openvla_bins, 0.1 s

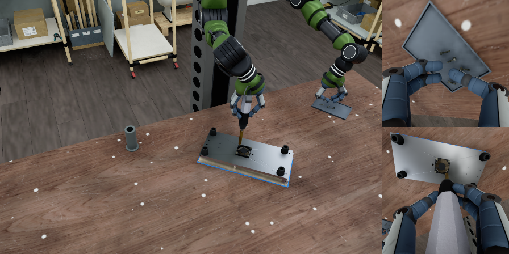R 181 -46 1124, 0 73 68, -100 -5 5, 19, tips 0 -17 145, 12 20 146, -12 18 146. L 599 -110 1455, 20 71 67, -98 17 10, 9, tips 0 14 129, 12 -12 131, -12 -13 131. Base. Camera 1683, 2 -73 -68

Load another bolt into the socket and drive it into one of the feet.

128 128 128 128 128 128 8 128 128 128 128 128 128 128 128 128 128 128 128 128 128 128 17 128 128 128 128 128 128 128 128 128 128 128 128
